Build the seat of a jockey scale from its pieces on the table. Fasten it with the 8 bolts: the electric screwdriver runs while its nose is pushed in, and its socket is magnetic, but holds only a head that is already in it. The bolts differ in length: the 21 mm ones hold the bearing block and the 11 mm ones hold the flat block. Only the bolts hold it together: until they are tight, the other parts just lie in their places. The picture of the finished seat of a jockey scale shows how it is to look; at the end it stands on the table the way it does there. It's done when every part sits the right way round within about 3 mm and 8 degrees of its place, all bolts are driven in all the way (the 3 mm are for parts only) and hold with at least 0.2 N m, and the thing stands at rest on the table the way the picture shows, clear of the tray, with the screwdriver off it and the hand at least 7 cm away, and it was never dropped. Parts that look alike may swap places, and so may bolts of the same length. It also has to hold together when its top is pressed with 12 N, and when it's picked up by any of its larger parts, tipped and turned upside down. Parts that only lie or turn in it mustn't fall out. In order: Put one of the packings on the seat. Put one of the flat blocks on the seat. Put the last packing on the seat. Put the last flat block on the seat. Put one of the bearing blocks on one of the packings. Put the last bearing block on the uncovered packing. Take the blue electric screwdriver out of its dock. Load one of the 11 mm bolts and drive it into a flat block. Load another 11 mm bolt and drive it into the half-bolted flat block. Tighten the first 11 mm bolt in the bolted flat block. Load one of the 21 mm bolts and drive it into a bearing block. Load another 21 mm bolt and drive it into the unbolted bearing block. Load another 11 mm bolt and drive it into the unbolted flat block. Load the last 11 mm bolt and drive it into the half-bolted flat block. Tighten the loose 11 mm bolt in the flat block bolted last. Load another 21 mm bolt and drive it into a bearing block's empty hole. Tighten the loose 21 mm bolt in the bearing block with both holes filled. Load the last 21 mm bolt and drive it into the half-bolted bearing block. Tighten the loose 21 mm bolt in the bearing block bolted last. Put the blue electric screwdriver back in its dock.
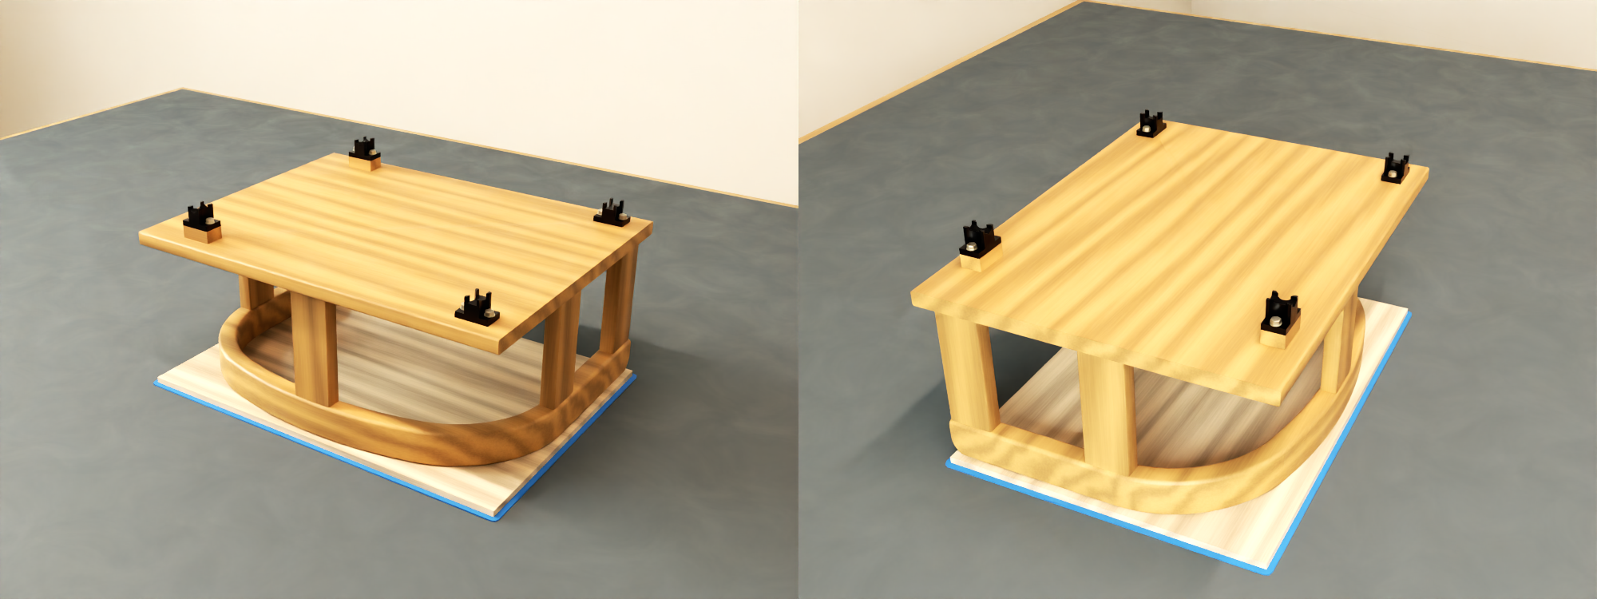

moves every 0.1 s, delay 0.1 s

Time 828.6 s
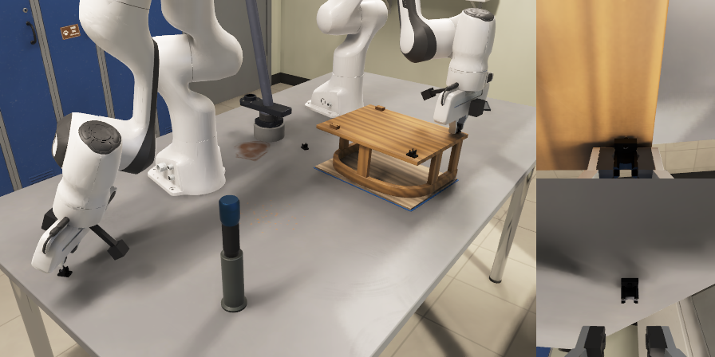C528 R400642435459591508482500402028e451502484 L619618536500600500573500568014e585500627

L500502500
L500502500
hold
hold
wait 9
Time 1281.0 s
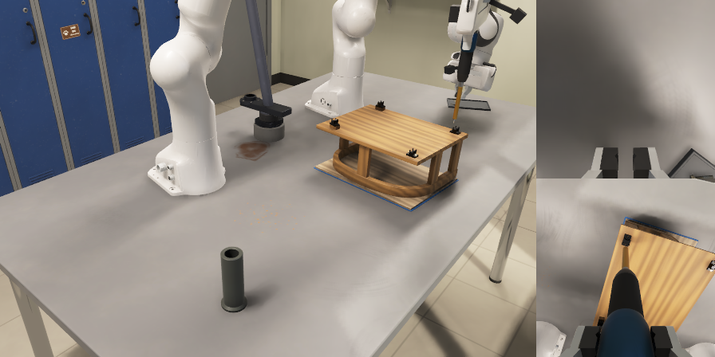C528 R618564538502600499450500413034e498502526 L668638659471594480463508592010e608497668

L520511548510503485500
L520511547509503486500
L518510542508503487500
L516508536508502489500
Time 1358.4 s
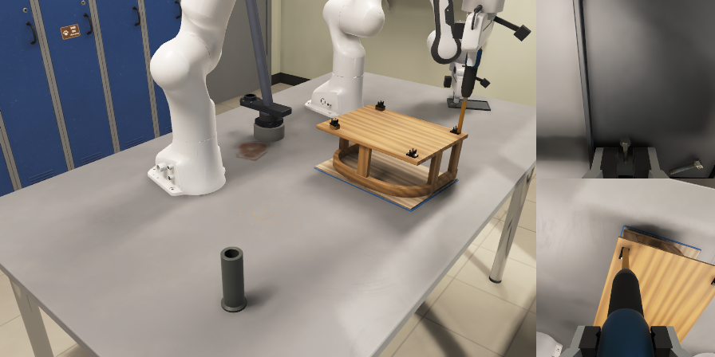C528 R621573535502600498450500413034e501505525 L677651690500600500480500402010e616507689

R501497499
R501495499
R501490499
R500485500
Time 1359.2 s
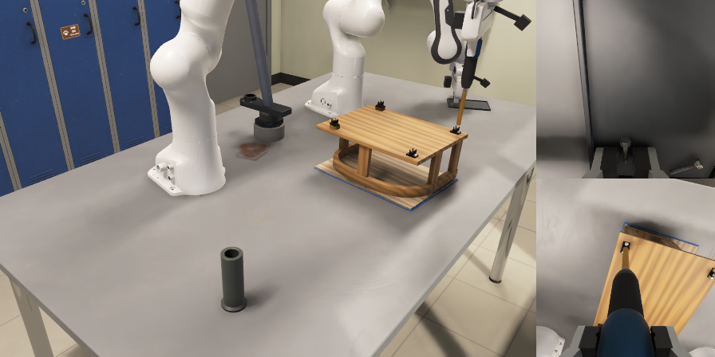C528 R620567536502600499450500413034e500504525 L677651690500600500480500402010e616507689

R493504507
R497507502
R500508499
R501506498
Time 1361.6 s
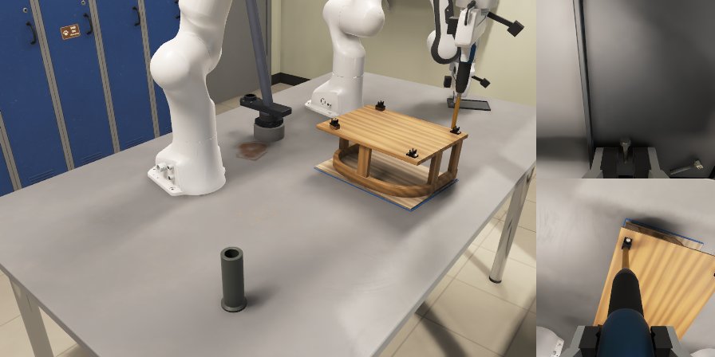C528 R618571538502600499450500413034e499502526 L677651690500600500480500402010e616507689

R500501501
hold
hold
hold
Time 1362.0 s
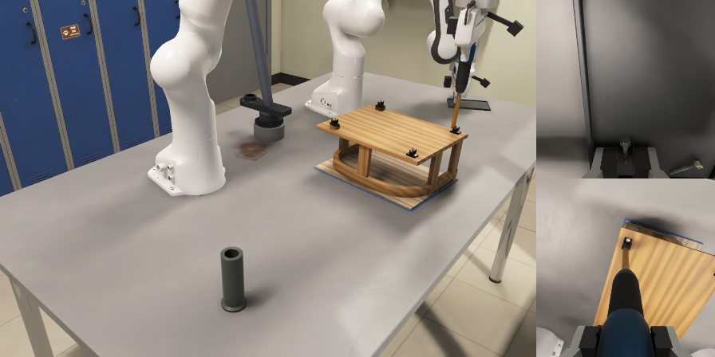C528 R618571538502600498450500413034e499502526 L677651690500600500480500402010e616507689

hold
hold
hold
hold
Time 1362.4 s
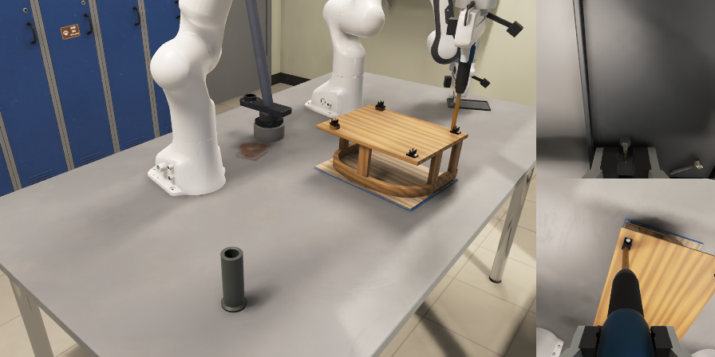C528 R618572538502600498450499413034e499503526 L677651690500600500480500402010e616507689

hold
R500501500
R500502500
R500504500
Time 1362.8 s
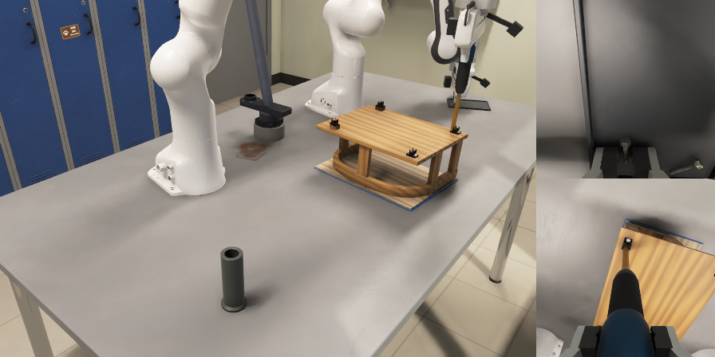C528 R618572538502600498450500413034e499503526 L677651690500600500480500402010e616507689

hold
R500504500
R500504500
R500505500
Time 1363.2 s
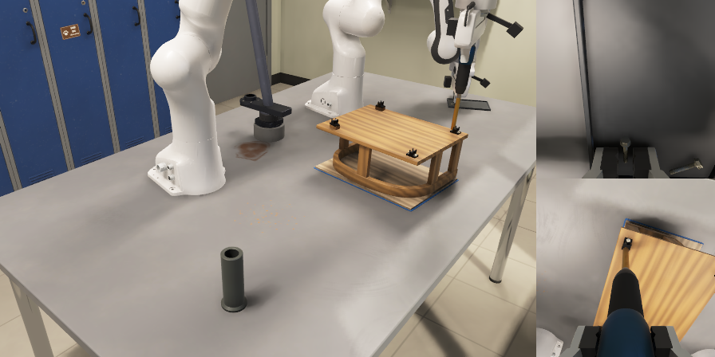C528 R618572538502600498450499413034e499503526 L677651690500600500480500402010e616507689

R500505500
R500506500
R500507500
R500507500
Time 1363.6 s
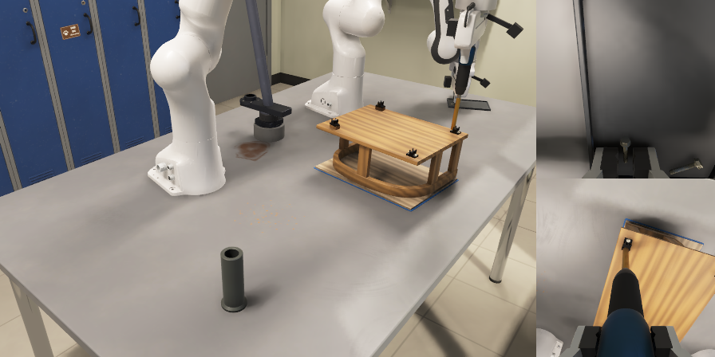C528 R618573538502600498450499413034e499503526 L677651690500600500480500402010e616507689

hold
R500506500
hold
hold
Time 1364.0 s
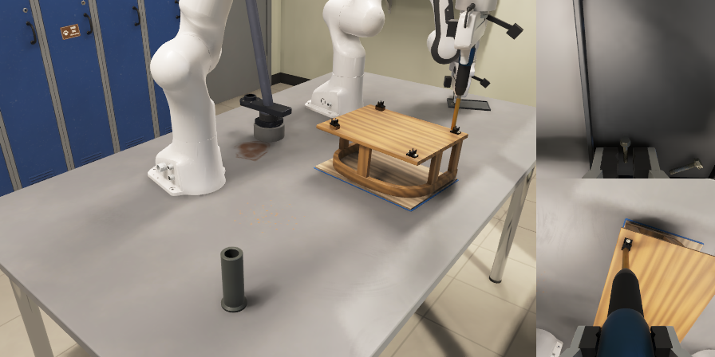C528 R618573538502600498450499413034e499503526 L677651690500600500480500402010e616507689

hold
hold
hold
hold
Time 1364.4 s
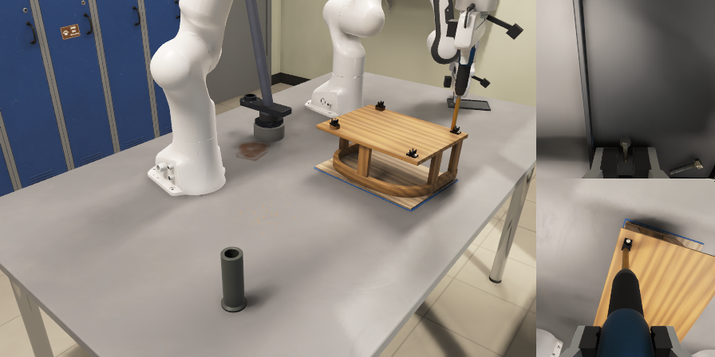C528 R618573538502600498450499413034e499503526 L677651690500600500480500402010e616507689

hold
hold
hold
hold
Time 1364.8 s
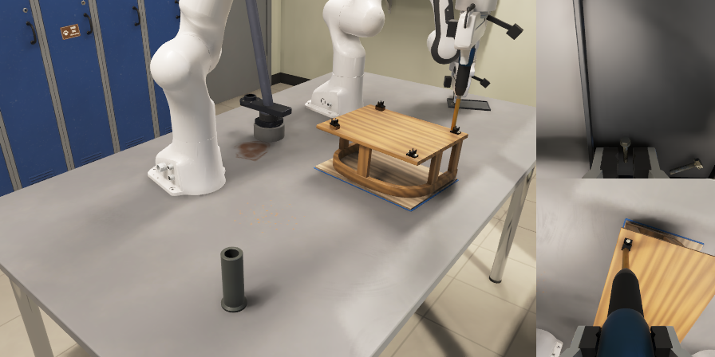C528 R618573538502600498450499413034e499503526 L677651690500600500480500402010e616507689

hold
hold
hold
hold
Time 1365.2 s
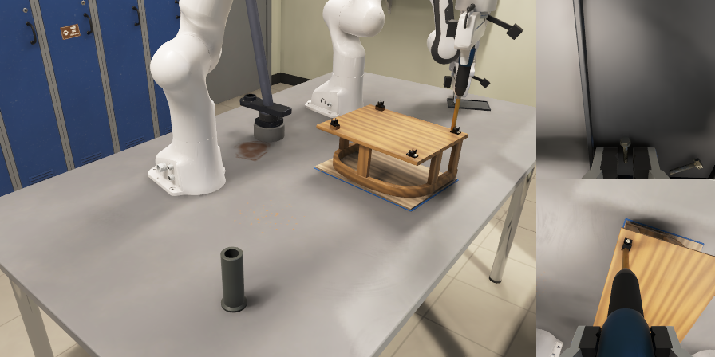C528 R618573538502600498450499413034e499503526 L677651690500600500480500402010e616507689

hold
hold
hold
hold
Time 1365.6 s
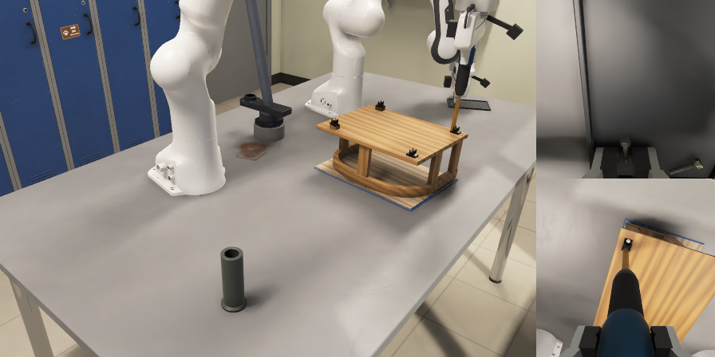C528 R618573538502600498450499413034e499503526 L677651690500600500480500402010e616507689

hold
hold
hold
hold
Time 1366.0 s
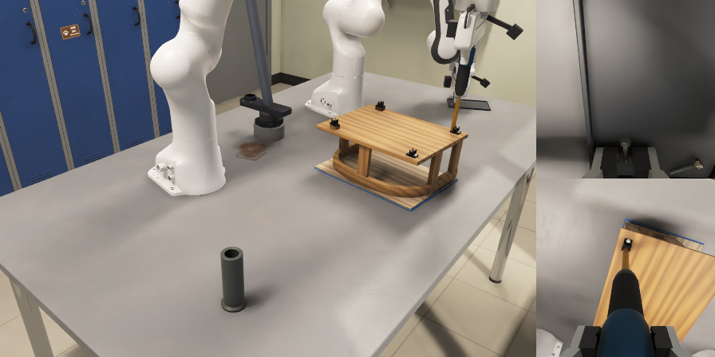C528 R618573538502600498450499413034e499503526 L677651690500600500480500402010e616507689

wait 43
R500504500
R499503500
R499501500
R499499501
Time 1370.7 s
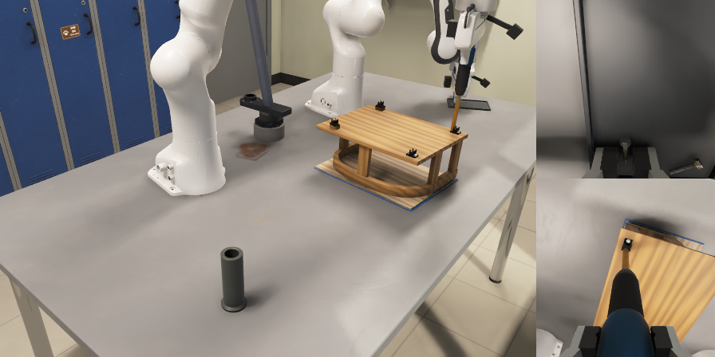C528 R618573538502600498450500413034e499503526 L677651690500600500480500402010e616507689

R499496501
R498492502 L500500500500500500490
R499486505
R499480509
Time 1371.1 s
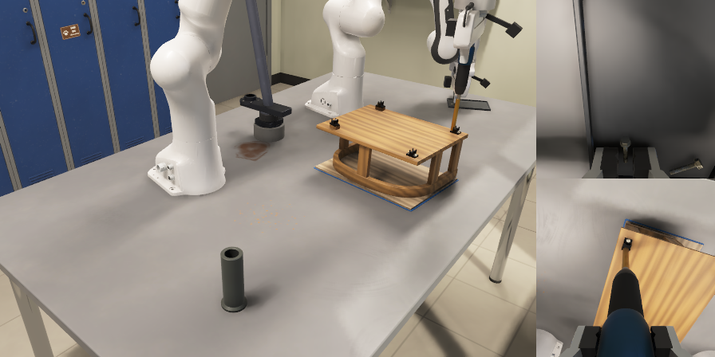C528 R618572538503600498450500413034e498502526 L677652690500600500480500402010e616507689

R499479515
R499478521
R500478526
R501482523
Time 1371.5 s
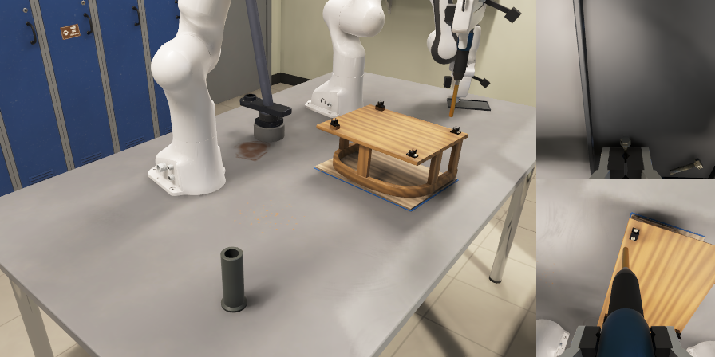C528 R617564544502600499450500413034e498502528 L677651690500600500480500402002e616507689

R500488517
R500492510
R500496504
hold
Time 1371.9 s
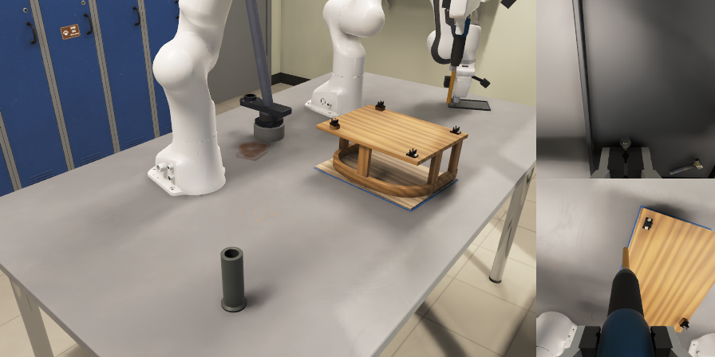C528 R617558552502600498450500413034e498502530 L677651690500600500480500402002e616507689

hold
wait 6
L500498500
L500495500
L499490497500498501500
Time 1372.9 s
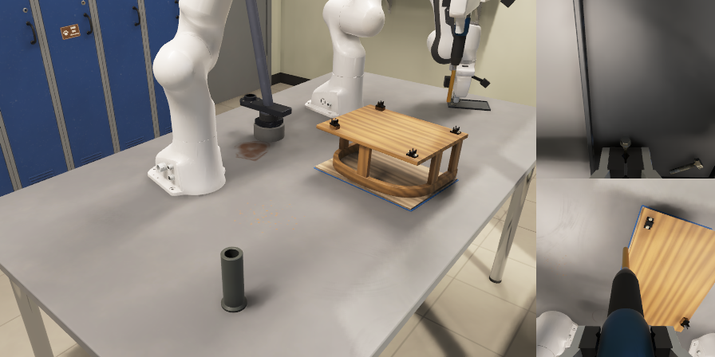C528 R617558552502600499450500413034e498502530 L677651690500600500480500402002e616507689

L496484492499494502500
L493481483497487504500
L489482474496478508500
L485484464496471511500
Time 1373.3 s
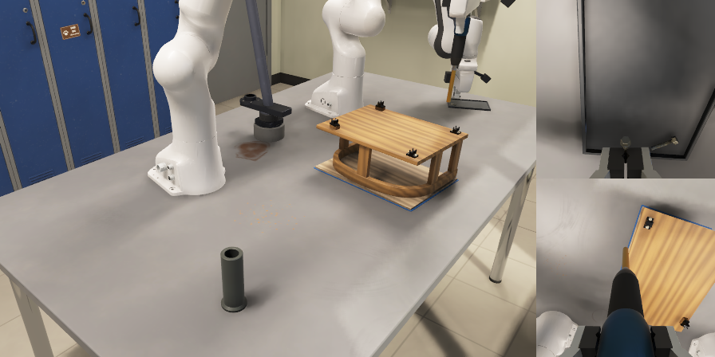C528 R617558552502600499450500413034e499502530 L676645687498600498490498401002e611502687

R500499500500500499500 L482486457496467513500
L480487454497465515500
L480489452498464517500
R500499500 L480489452500464519500
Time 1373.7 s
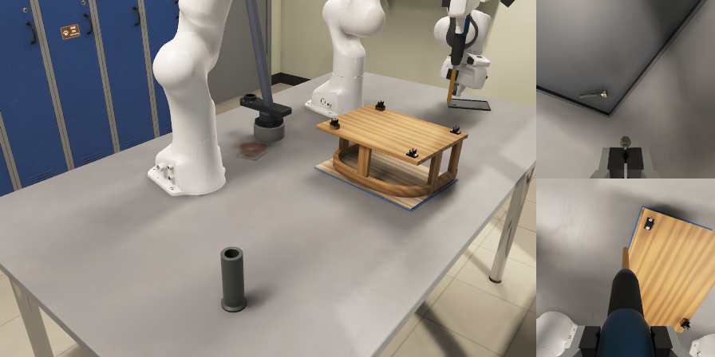C528 R617558552503600499450500413034e498502530 L668639670483598488537495407002e606497679

L479490451501464520500
L480489452503465520500
L480490452504466521500
L480489452506467522500
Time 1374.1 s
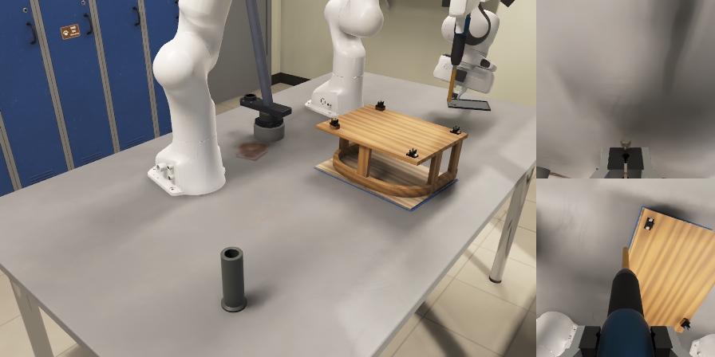C528 R617558552503600499450500413034e498502530 L660635650467591477579514440002e604496672

L480490452507468524500
L481489452508469524500
L480490452509470525500
L480489452511471526500
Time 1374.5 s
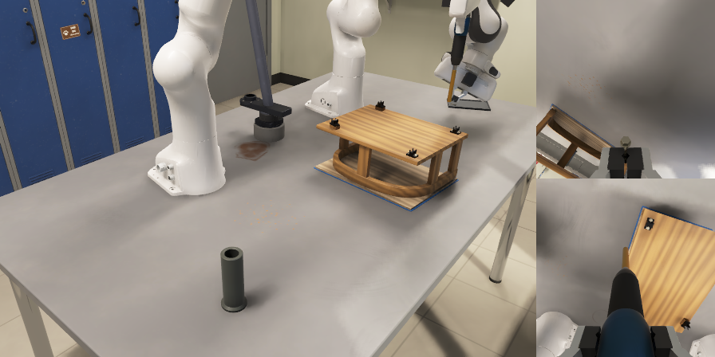C528 R618558552503600499450500413034e498502530 L651631630451581467587547485002e604496668

L479489453512472527500
L479489453513474527500
L479490452514475528500
L480490452516477529500
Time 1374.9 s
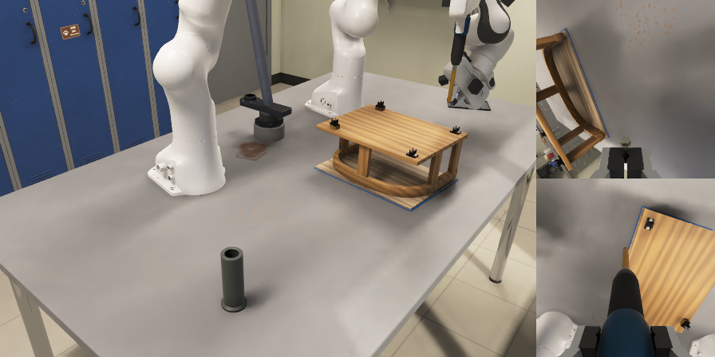C528 R617558552503600499450500413034e498502530 L642626611439567458561574529002e607497664

L480489452517478530500
L481489452517480530500
L481489452518481531500e517512493
L480489453519483532500
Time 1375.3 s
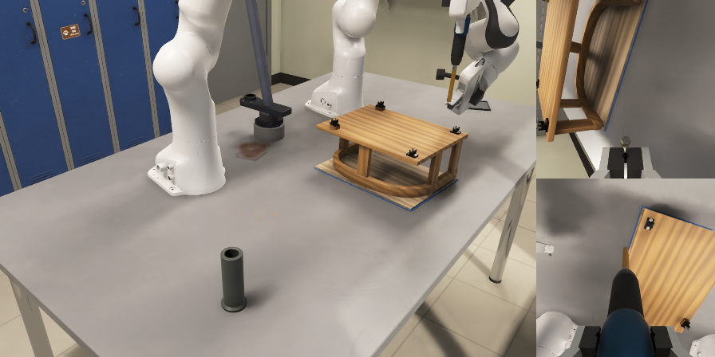C528 R617558552503600499450500413034e498502530 L634621590428550451512578562002e612500660

L480489453520485532500
L480489452520487532500
L480489453521489533500
L482490456520491531500
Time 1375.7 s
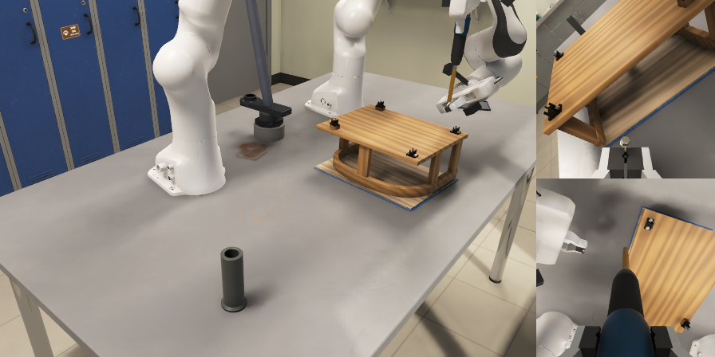C528 R617558552503600499450500413034e498502530 L625616571421531447465550580002e619506655

L484492461518493528500
L488494469514495522500
L492496479510497515500
L496498489505498508500
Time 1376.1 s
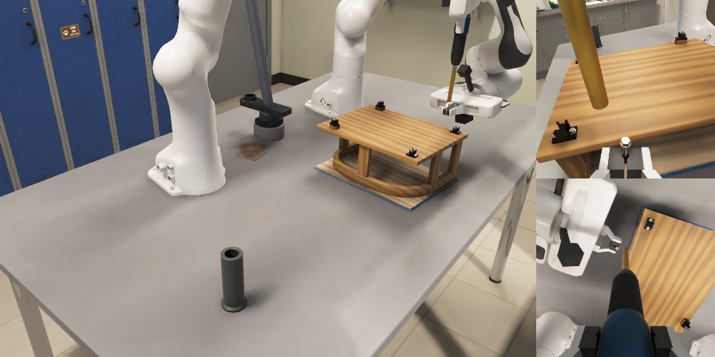C528 R618558552503600499450500413034e498502530 L618612555418513445445509583002e624512649

L498499496502499503500
L500500499
hold
hold
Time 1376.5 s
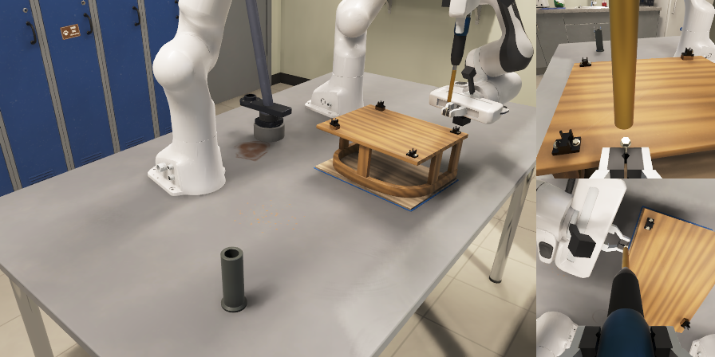C528 R617558552503600499450500413034e498502530 L617612552418510444443500582002e625513648

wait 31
R500501500
R499504500
R499506500
R500507499
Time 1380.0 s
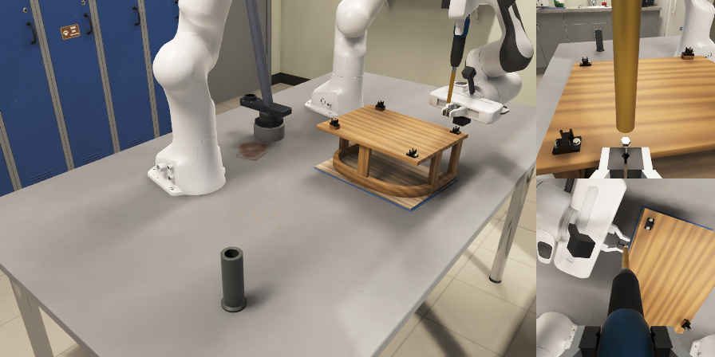C528 R617559552503600499450500413034e498502530 L617612552418510444443500582002e625513648

R500506499
R500505500
R500502500
R500501500
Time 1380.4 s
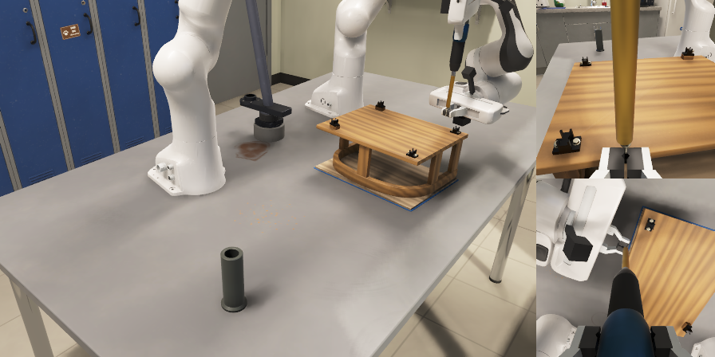C528 R617562552503600499450500413034e498502530 L617612552418510444443500582002e625513648

R500501500
R500501500
R499501501
R498501502 L500499500
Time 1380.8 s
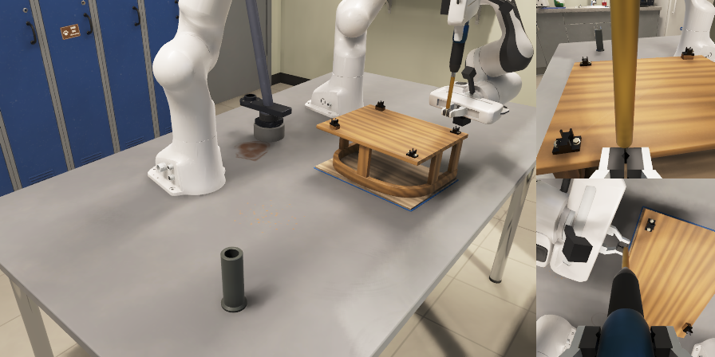C528 R617562552503600499450500413034e498502530 L617612552418510444443500582002e625513648

R499501500
R500501498
R499502498
R498502500
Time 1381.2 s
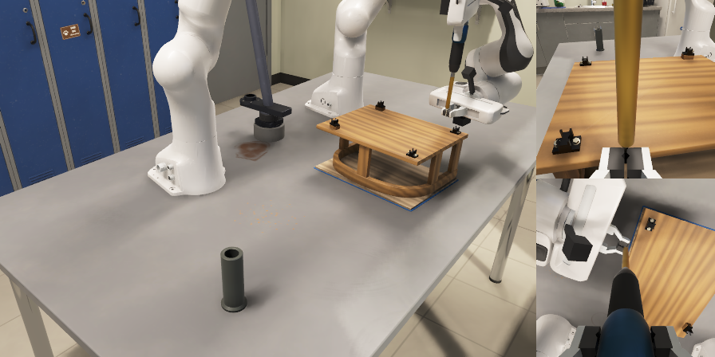C528 R617562552503600499450500413034e498502530 L617612552418510444443500582002e625513648

R499501501
R502502500
R502502500500500501500
R500502502
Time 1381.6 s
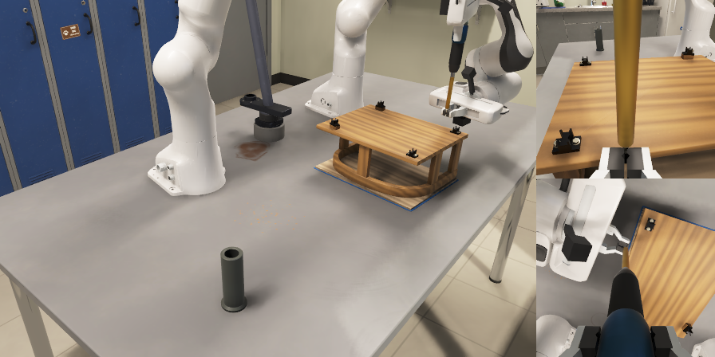C528 R617563552503600499450500413034e498502530 L617612552418510444443500582002e625513648

L500499500
hold
hold
hold
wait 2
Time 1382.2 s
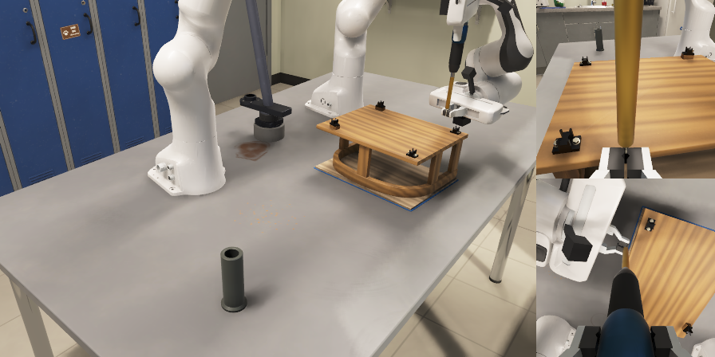C528 R617563552503600498450500413034e498502530 L617612552418510444443500582002e625513648

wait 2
R500502500
hold
R500504499
R500506499
R500507500
R500507500 L500499500499500501500
R500507500 L500498500498500503500
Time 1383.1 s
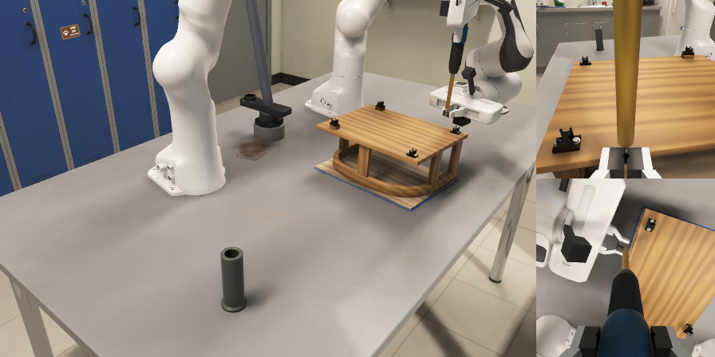C528 R617563552503600498450500413034e498502530 L617612552418510444443500582002e625513648

L501498500498500504500
L500498500497500504500
R500504500 L500498500497500504500
L500498500498500504500
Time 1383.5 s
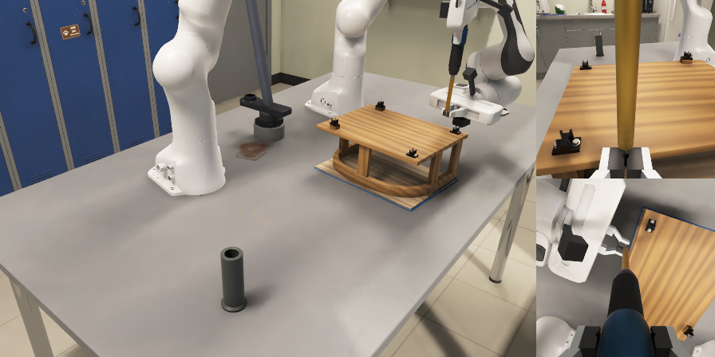C528 R617564552503600498450500413034e498502530 L617612552418505444444500583002e627515648

R500503500 L500498499498500503500
R500502500
R500501500
R499500500
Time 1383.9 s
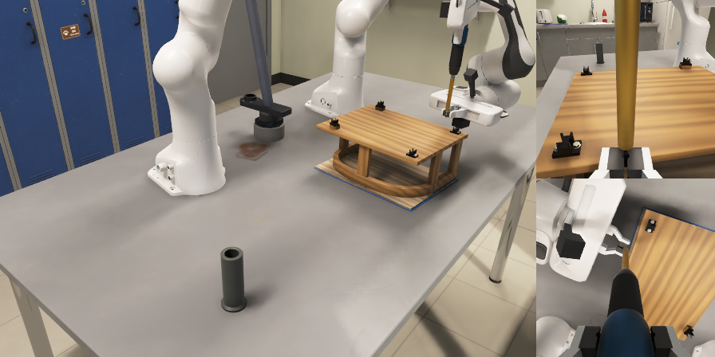C528 R617564552503600498450500413034e498502530 L617612551417501444444501583002e629517648

R499499500 L499499500
hold
hold
hold
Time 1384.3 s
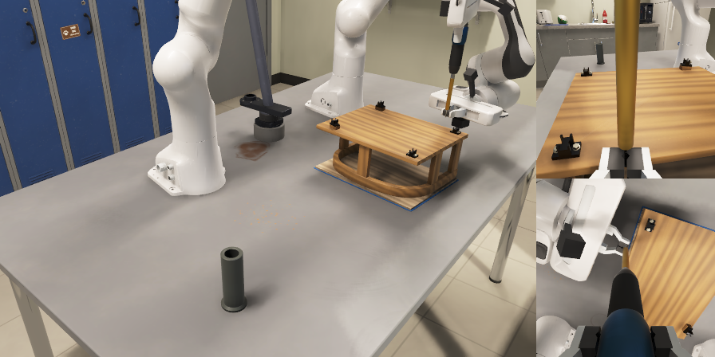C528 R617563552503600498450500413034e498502530 L617612551417500444444500583002e629517648

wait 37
L500500500500500500515
L500500500500500500512
hold
L500499501
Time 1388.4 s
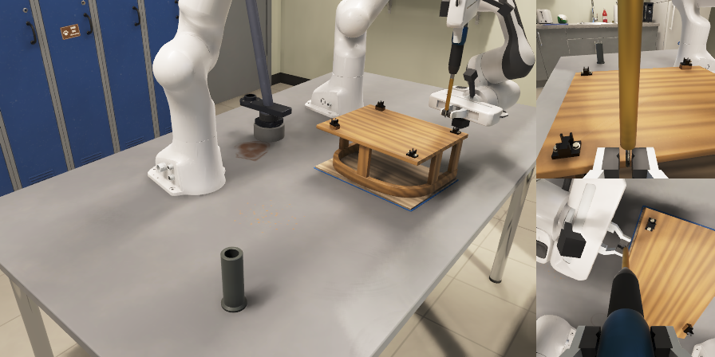C528 R617564553502600499450500413034e498502530 L617612551417501444444501583015e629517648

hold
R500499499 L501500501
R499498499 L503500502
R494495499 L508501506
